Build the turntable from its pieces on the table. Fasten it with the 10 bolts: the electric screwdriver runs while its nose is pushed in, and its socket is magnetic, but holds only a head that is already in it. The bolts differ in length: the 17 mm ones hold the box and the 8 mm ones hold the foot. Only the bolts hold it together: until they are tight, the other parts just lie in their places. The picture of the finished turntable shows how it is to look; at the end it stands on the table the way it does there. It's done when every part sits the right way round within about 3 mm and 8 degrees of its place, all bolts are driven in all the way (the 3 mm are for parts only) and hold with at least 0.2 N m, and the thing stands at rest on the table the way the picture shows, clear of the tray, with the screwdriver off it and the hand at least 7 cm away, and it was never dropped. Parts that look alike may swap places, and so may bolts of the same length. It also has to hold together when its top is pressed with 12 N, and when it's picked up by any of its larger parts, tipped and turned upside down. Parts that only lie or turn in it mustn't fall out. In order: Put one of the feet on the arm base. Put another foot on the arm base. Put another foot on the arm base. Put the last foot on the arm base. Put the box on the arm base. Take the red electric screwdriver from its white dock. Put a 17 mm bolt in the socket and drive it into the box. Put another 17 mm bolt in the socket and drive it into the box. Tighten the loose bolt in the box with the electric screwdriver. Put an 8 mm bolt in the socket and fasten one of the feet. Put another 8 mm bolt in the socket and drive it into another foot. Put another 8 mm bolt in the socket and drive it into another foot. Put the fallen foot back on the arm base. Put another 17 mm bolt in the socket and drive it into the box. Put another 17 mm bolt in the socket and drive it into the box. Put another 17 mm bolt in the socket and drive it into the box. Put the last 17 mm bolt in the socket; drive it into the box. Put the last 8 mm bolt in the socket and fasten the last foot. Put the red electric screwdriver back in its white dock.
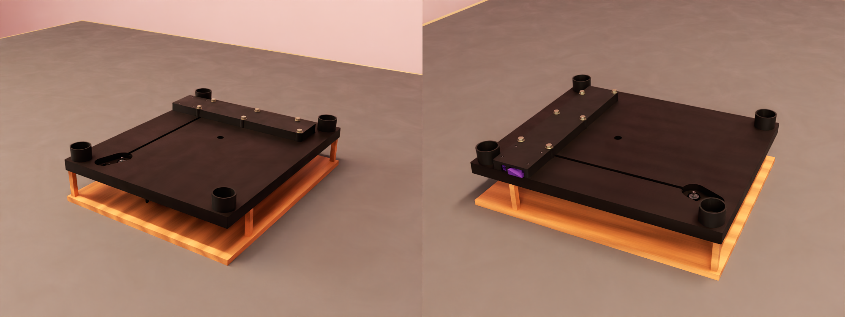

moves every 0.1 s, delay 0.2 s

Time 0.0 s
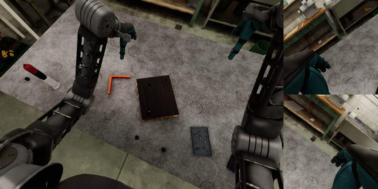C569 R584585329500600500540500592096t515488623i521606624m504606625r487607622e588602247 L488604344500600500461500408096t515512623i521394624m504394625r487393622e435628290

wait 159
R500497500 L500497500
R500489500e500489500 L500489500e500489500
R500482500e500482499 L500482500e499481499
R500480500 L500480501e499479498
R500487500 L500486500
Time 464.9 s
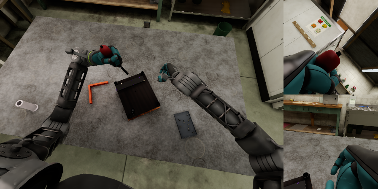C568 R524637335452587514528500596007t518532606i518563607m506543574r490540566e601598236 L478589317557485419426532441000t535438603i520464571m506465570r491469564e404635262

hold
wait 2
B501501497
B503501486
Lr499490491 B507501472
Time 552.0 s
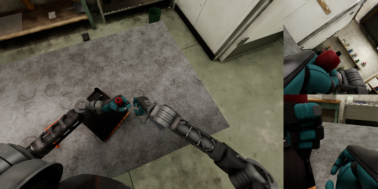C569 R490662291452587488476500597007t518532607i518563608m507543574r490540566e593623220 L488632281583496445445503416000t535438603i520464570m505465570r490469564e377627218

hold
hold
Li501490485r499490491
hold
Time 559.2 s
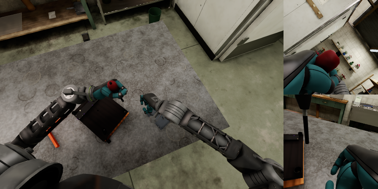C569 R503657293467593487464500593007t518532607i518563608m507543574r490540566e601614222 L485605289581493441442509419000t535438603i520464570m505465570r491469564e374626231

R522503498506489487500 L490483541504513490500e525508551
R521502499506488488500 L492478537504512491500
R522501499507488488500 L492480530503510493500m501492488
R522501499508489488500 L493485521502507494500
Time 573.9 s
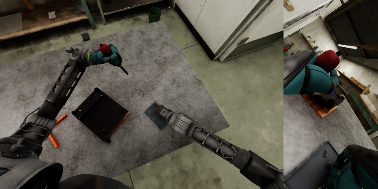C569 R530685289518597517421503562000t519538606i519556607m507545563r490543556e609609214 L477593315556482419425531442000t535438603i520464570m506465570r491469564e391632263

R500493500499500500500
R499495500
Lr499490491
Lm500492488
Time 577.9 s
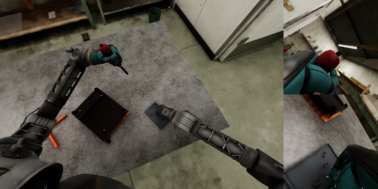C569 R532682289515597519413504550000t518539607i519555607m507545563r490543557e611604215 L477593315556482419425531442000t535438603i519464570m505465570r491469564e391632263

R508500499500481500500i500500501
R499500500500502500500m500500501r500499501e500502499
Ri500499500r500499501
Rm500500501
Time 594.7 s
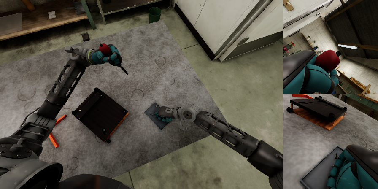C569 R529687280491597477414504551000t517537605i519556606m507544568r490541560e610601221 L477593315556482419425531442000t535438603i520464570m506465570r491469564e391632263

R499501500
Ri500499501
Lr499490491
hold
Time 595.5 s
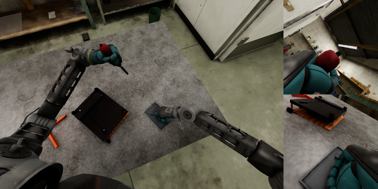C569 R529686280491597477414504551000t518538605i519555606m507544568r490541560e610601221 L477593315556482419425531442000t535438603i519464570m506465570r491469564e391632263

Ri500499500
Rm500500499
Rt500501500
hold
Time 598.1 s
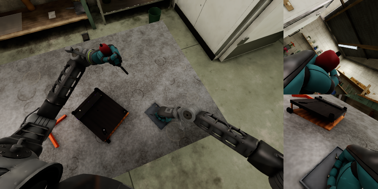C569 R529686280491597477414504551000t518540605i519554606m507544566r490542559e610601221 L477593315556482419425531442000t535438603i520464570m505465569r491469564e391632263

hold
Rr500500499
Ri500498500
hold
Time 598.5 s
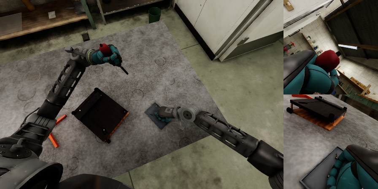C569 R529686280491597477414504551000t518540605i519554606m507545566r490542559e610601221 L477593315556482419425531442000t535438603i520464570m506465570r491469564e391632263

hold
hold
Rt500503499 Lr500489491
Ri500498499m500500499
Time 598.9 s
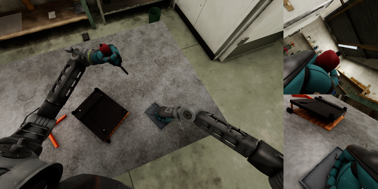C569 R529686280491597477414504551000t518540605i519554607m507545566r490542558e610601221 L477593315556482419425531442000t535438603i520464570m506465570r491469564e391632263

hold
Lm500492488
Li501490486
Rr500500499 Lr499490491
hold
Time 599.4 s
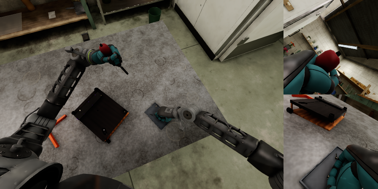C569 R529686280491597477414504551000t518540605i519554607m507545565r490542557e610601221 L477593315556482419425531442000t535438603i520464570m506465570r491468564e391632263

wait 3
Ri501497499m500500499
Rt501504499r500501499
R501501499m500500498
R501499499t500504498 Li502490486
R501498499i500496498
R500496500
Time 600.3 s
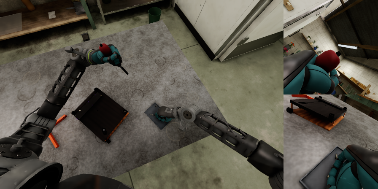C569 R529686280491597477414504551000t518541606i520554607m507545564r490543556e610601221 L477593315556482419425531442000t535438603i519464570m506465570r491468564e391632263

R500493501
R500492501
R500493500
hold
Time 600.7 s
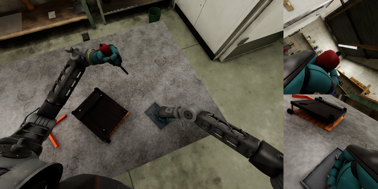C569 R529685280491597477414504551000t518541606i519554607m507545563r490543556e610600221 L477593315556482419425531442000t535438603i520464570m506465570r491468564e391632263

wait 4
Lr499490490
hold
Ri501495497
hold
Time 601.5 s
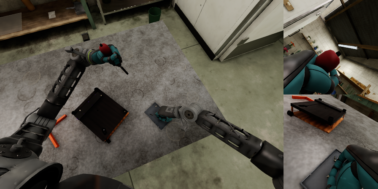C569 R529683280491597477414504551000t518541606i519554607m507545563r490543556e611599221 L477593315556482419425531442000t535438603i520464570m506465569r491469564e391632263

hold
hold
Lm499491489
hold
Lr499490491
hold
Lm500491489
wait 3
Lm501491489
hold
hold
Li501490486
hold
hold
Rt500503499
hold
hold
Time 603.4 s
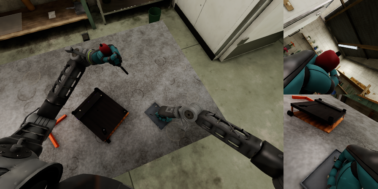C569 R529683280491597477414504551000t518541606i519554607m507545563r490543556e611599221 L477593315556482419425531442000t535438603i519464570m506465570r491469564e391632263

Lm500492488
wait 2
Li502490486
hold
R501500504501502501500i501496498
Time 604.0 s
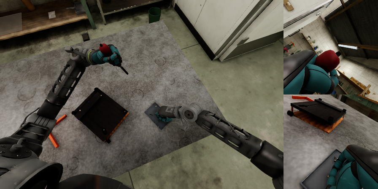C569 R529683280491597477414504551000t518541606i519554607m507545563r490543556e611599221 L477593315556482419425531442000t535438603i520464570m505465569r491469564e391632263

R504499512501506501500t501502499
R506499522500512500500t500502499i500497498m499500501r500499501
R507498532500516500500m499500502
R508498537500518500500t500501499m500500503r500499502e495497511
R509499538500519500500t500501500
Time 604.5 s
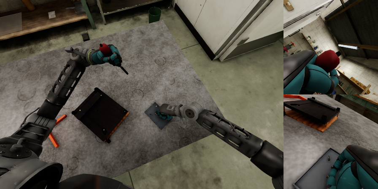C569 R531683285488597478419503559000t518540606i519553607m507545563r490543556e611599221 L477593315556482419425531442000t535438603i520464570m505465569r491469564e391632263

R509500537500519500500i500498499m500500502r500500502
R508500537501519500500
R506504531501517499500m500500501
R505511521500512499500t500502499m500500501r500499501
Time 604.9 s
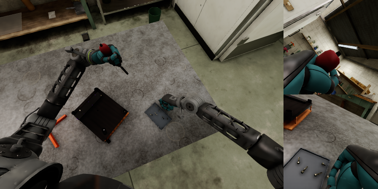C569 R534682301483597482438504579000t518540606i519553607m507544566r490542558e608599226 L477593315556482419425531442000t535438603i520464570m505465569r491469564e391632263

R503514511500506500500 Lm500491489
R502511505m500500501
R501506502t500501499i500499499 Lr500489491
Rt500500501i500499500m500500499r500501500
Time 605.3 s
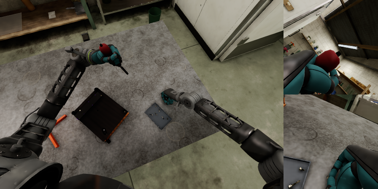C569 R536686311480597485454504588000t518540606i519553607m506544567r490541560e604601229 L477593315556482419425531442000t535438603i520464570m505465570r491469564e391632263

Rt500498500i500502500m500500499
Rt499495500i499505500
Rt499492502i499508500m500500502r500499501
Rt499491502i498509501r500499504
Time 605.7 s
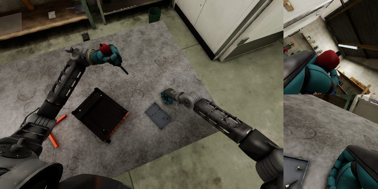C569 R536687312480597486454503589000t518540606i519553607m507544566r490542560e603602230 L477593315556482419425531442000t535438603i520464570m505465570r491468564e391632263

Rt500492502i499508502m500500502r500499505
Rt500493501m500500502 Lr499490491
Ri499504502m500500505r500499502
R500502498t500501500i500500501
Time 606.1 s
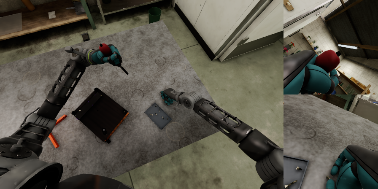C569 R536687312480597486454503589006t518532606i518562607m507544568r490541563e603602230 L477593315556482419425531442000t535438603i520464570m505465570r491468564e391632263

R500499499t500504499i500499500m500500501r500500498e501496501
R500494499i500498500m500500498
R502490501501496500500m500500497r500500497
R507488505502490501500m500500497r500501498
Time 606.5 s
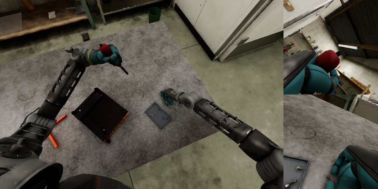C569 R536687311480597486454503589008t518531606i518563607m507544573r490540565e604601230 L477593315556482419425531442000t535438603i520464570m505465570r491468564e391632263

R510489507503485502500t500501500i500499500r500501498
R511491508504483503500t500499501i500501501m500499504r500500504
R509494507504484503500m499500505
R507496507503487503500m500499503 Lm500492488
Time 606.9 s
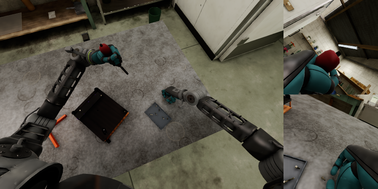C569 R539682313481597486443500582004t518534605i518561607m507544569r490541561e604600229 L477593315556482419425531442000t535438603i520464570m505465570r491468564e391632263

R505497505502492502500m500500502
hold
R501499500500499500500
R500500500
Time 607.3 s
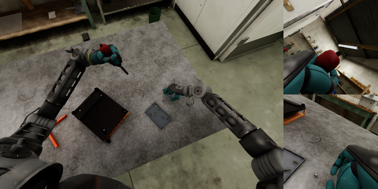C569 R542680316479597487429494570005t518533606i518562608m506543573r490541566e602604230 L477593315556482419425531442000t535438603i520464570m505465570r491468564e391632263

hold
hold
hold
hold
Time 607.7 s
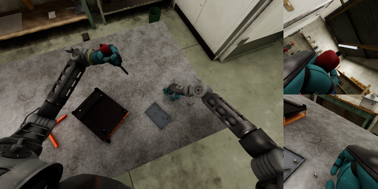C569 R542680316479597486428494569005t518532606i518562608m506543574r490541566e602604230 L477593315556482419425531442000t535438603i520464570m505465570r491468564e391632263

Li501490486r499490490
hold
hold
hold
hold
Lr499490491
hold
hold
hold
hold
Li502490486
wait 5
Lm501491489
hold
hold
R498501499500503500500
R495503497499508500500
R492505494499513499500e508491497
R490507492499516499500 Lm500491489
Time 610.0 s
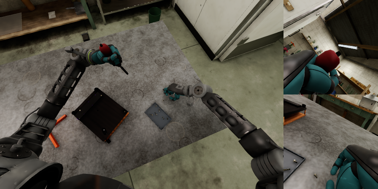C569 R542680316479597487429494570005t518532606i518562608m506543574r490541566e602604229 L477593315556482419425531442000t535438603i520464570m506465570r491469564e391632263

R489508491499517499500
R488508492499517499500
R491509495500513500500
R495510497500508501500e499503500
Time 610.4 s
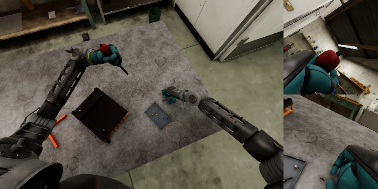C569 R538683313478597490446497584005t518532606i518562608m506543574r490541566e605600229 L477593315556482419425531442000t535438603i520464570m506465570r491469564e391632263

R498509499500504500500
R499506501
hold
hold
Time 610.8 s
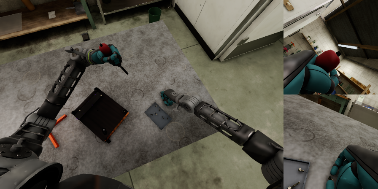C569 R535687311477597493458497591005t518532606i518562608m506543574r490541566e605600229 L477593315556482419425531442000t535438603i520464570m506465570r491469564e391632263

hold
Rt499499502
Rt498499502 Lm500492488
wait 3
Rt499501500i500498499
Rt500503499i501497498m500500497r500500497 Lr500489491
hold
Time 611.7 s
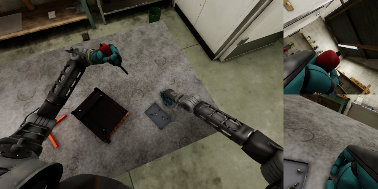C569 R535687312477597493458497591006t518532606i518562608m506543574r490541566e605600229 L477593315556482419425531442000t535438603i520464570m506465569r491469564e391632263

Rm500500497r500500497
Ri500499500m500500497r500500497
Rm500500497r500500497
Rt499501501m500500497
Ri500499500r500501498 Lm499491489
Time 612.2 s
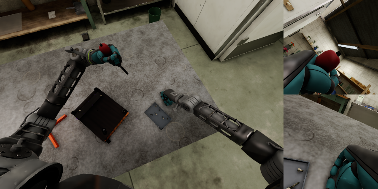C569 R535687311477597493458497591002t518535604i519559606m506543570r490541562e605600229 L477593315556482419425531442000t535438603i520464570m506465569r491468564e391632263

Rm500501498 Lr499490491
Rt500502500i500499500
Ri500499500
hold
Ri500499500 Lm500492489
hold
Rt500501501
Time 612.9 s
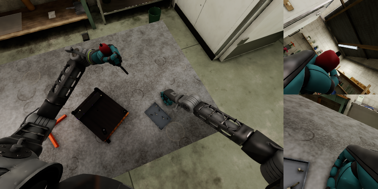C569 R535687311477597493458497591000t518537604i519557606m507544566r490542559e605600229 L477593315556482419425531442000t535438603i520464570m505465570r491468564e391632264

Ri500499500 Lm501492489
R500502499
hold
R500501499t500501501i500499500 Lr499490491
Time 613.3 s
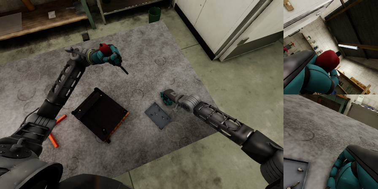C569 R535687311477597493458497591000t518537604i519557606m507544566r490542559e605600229 L477593315556482419425531442000t535438603i520464570m505465570r491468564e391632263

hold
hold
R500501500i500499500
R500501501t499501500
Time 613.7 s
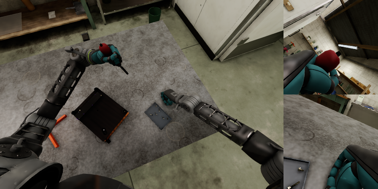C569 R535687311477597493458497591000t518539604i519556606m507544566r490542559e605600229 L477593315556482419425531442000t535438603i520464570m506465570r491469564e391632263

R500500501 Li501490486
Ri500499500
Lm500492488
R500500500i500499500
